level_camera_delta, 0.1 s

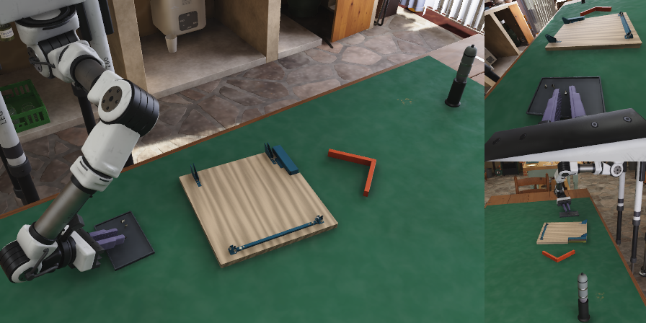R -292 866 698, 61 47 64, 72 0 -69, 17. Base. Camera 896, 0 67 74, 100 0 0

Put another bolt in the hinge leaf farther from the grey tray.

R501500501500500500497 B500500500
